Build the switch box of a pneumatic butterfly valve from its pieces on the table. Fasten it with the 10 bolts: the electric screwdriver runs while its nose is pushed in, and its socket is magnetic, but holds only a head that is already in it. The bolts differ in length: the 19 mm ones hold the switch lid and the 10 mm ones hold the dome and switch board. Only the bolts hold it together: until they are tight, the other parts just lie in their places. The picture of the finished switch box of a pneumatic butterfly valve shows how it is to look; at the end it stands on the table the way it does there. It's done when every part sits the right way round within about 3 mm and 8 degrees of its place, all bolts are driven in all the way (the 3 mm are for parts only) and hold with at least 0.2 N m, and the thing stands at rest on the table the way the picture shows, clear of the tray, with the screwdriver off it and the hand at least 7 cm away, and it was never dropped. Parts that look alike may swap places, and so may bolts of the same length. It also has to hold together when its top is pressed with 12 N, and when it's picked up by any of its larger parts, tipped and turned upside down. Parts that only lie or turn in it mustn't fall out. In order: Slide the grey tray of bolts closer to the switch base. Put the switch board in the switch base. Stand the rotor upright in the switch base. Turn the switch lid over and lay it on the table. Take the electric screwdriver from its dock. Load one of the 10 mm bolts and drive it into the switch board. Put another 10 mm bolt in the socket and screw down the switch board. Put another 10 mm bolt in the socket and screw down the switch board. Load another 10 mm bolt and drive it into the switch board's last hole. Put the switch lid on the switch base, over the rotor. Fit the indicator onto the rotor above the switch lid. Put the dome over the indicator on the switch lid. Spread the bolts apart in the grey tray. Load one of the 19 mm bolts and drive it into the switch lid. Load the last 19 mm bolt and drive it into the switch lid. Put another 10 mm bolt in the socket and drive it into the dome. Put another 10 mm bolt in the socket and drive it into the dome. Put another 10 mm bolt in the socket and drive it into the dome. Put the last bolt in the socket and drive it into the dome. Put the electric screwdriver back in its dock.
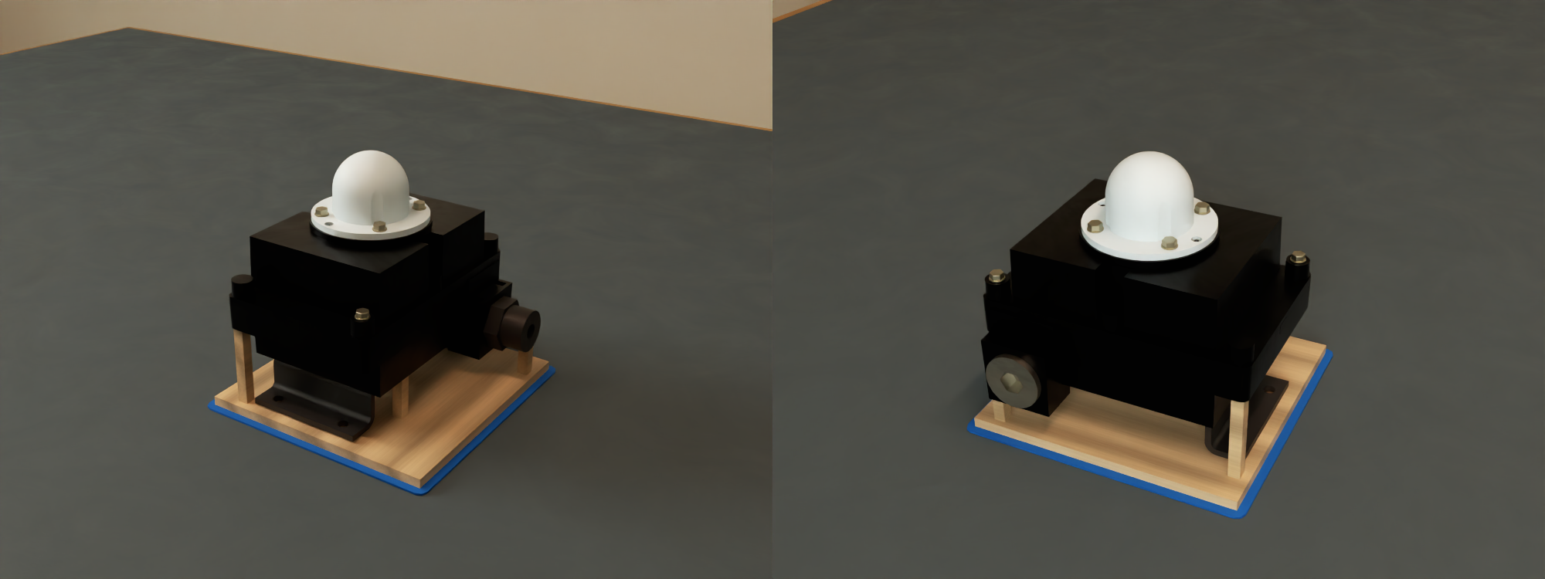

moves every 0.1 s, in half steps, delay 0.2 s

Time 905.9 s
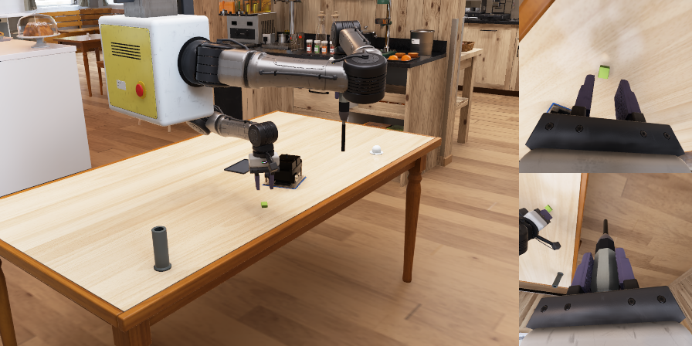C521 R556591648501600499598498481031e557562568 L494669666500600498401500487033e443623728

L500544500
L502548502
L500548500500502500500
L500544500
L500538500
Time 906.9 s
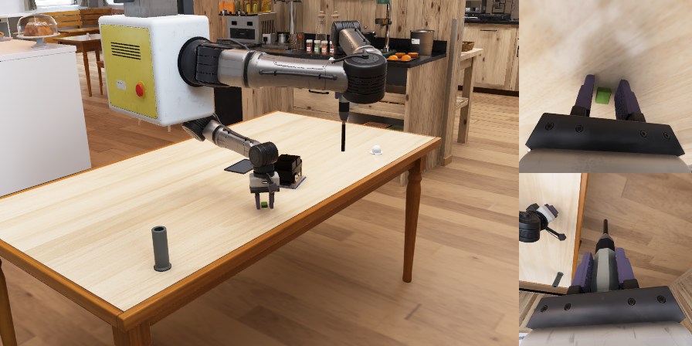C521 R556591648501600498598498481031e557562568 L494686666500600498401499488033e440627724

hold
L502498500500500500467
hold
hold
L500500500
hold
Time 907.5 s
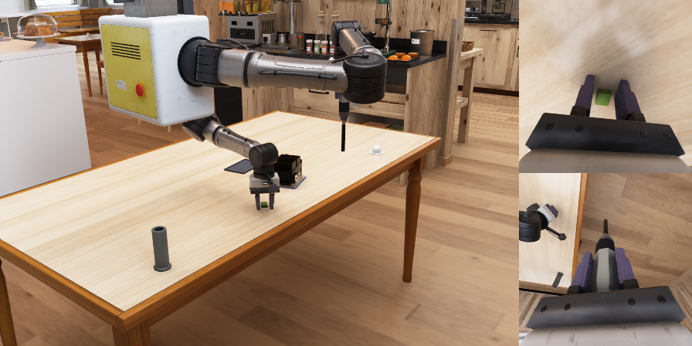C521 R556591648501600499598498481031e557562568 L494687666500600498401500488033e440628723

hold
hold
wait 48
L500494500
L500480500e506490510
L502462504500508498500
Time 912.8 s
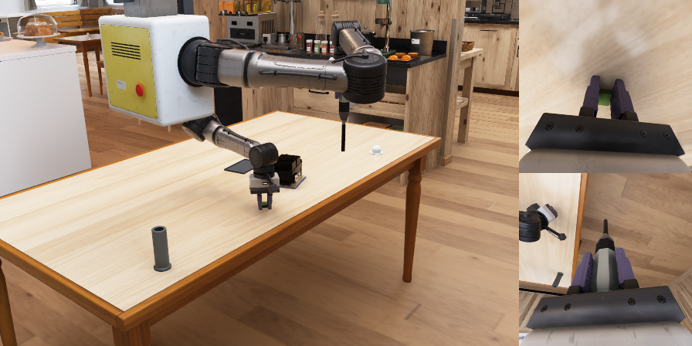C521 R556591648501600499598498481031e557562568 L494687666500600498401499488020e440628724

L504448512500522494500
L503448520498540486500
L503460530499564480500e498460562
L503472538501582474500
L505476544503590472500e490446574
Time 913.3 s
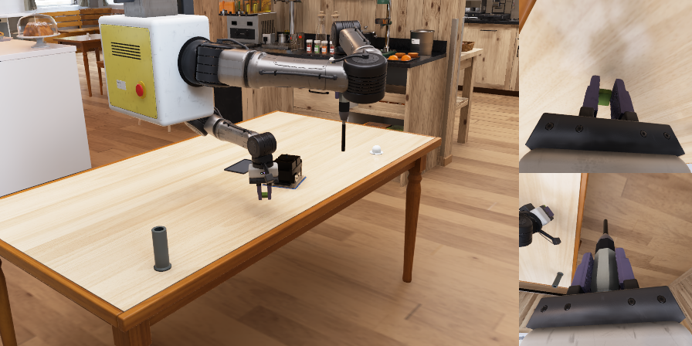C521 R556591648501600499598498481031e557561568 L495677668504600497400505503020e441623730

L505478542505590470500
L505476542511590466500e486440570
L503476542515590464500
L505476542519588463500e488434560
L505478542523586463500
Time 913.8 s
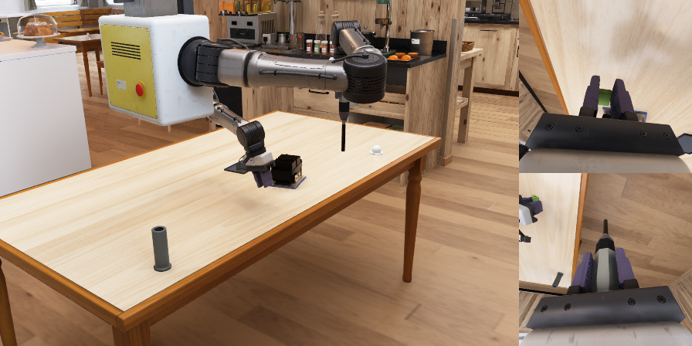C521 R556591648501600499598499481031e557562568 L497670681528595489441526577020e438607751

L505476542527584461500
L505476542531582459500e485438544
L505476542535580457500
L505476544539576455500
L503476542543572453500e477452531
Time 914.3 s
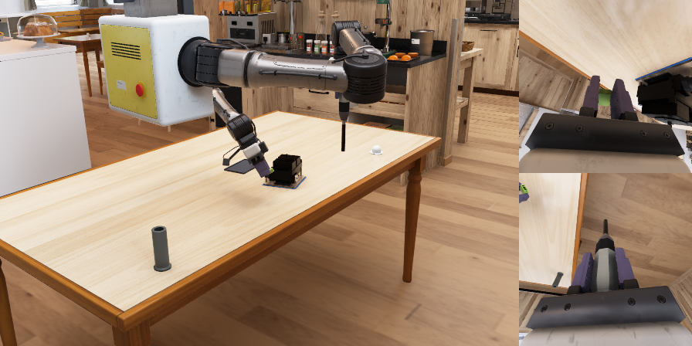C521 R556591648501600499598499481031e557562568 L499664691547587482511515598020e435594761

L503476542546570451500
L503476542550568452500
L503476544554564450500
L503474544556560448500
L503476544558556448500e455492521
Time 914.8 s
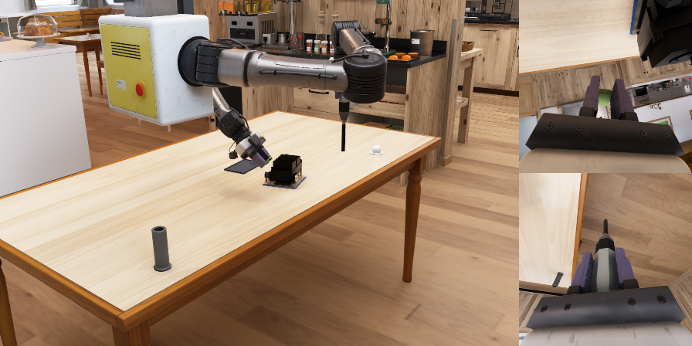C521 R556591648501600499598498481031e557561568 L501657701566571476564463568020e429582769

L503476544560552446500
L503476542562548444500e447506516
L501476542566544444500
L501476542568540442500
L503478542568536442500e444524506
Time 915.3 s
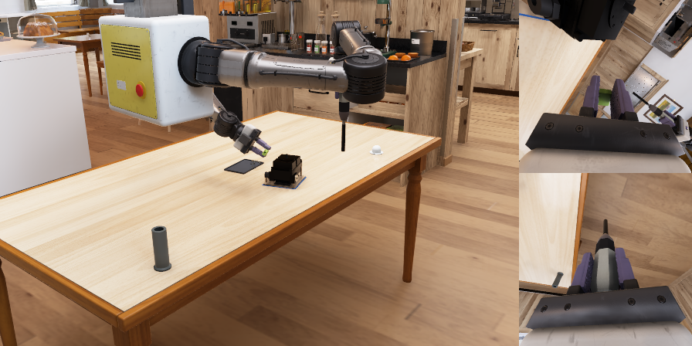C521 R556591648501600499598499481031e557562568 L501649711583547470548412496020e414581774

L503482542570532442500
L503484542572528440500e470514501
L501488542574522438500
L501494542574518438500
L501504542574514440500e500516494
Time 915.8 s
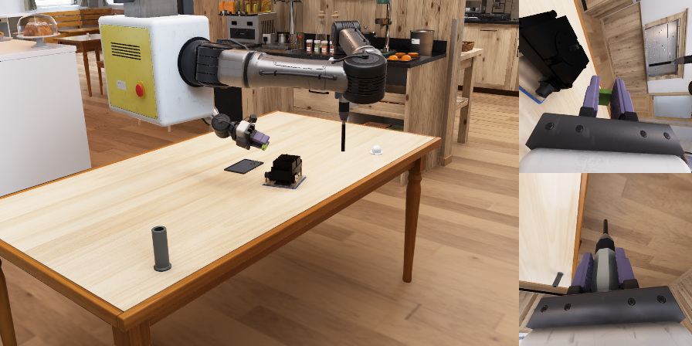C521 R556591648501600499598499481031e557562568 L501645720591524466498421439020e405585775

L499518540572508442500
L499526534564504450500
L497526524545502463500
L497514516527500479500
L500504508510500490500
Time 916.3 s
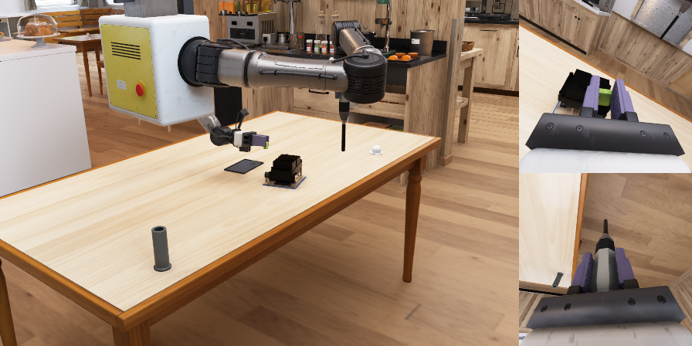C521 R556591648501600499598498481031e557561568 L500649730593498463463483409020e404591773

hold
L502500500500500500500
hold
hold
L500500500
hold
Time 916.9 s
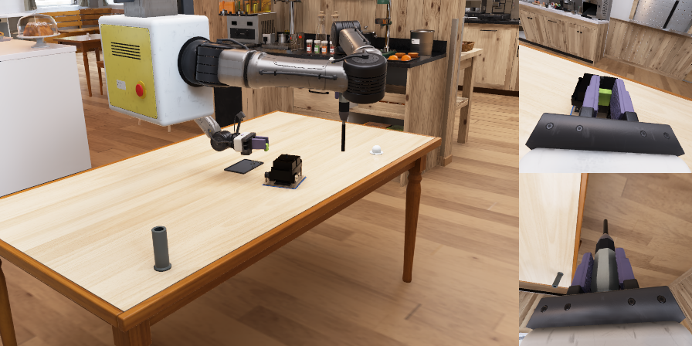C521 R556591648501600499598498481031e557561568 L500651732592494462462498408020e404593772

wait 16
L504500498
L510500496
L522500491
L536502485
L549502480e544508487
L555500478
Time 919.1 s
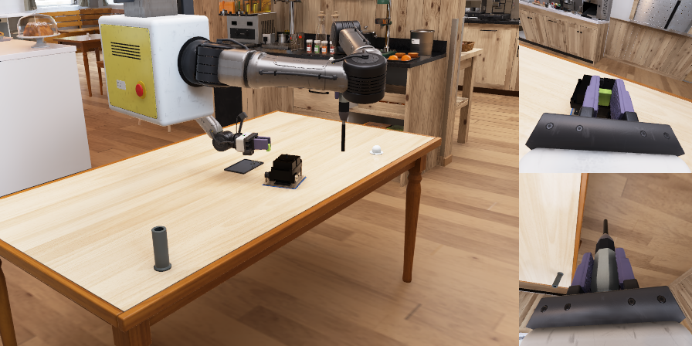C521 R556591648501600499598498481031e557561568 L504651730592494462462497408020e408595771

L555500480
L549502480500500500500
L539504481
L526504489
L514504496
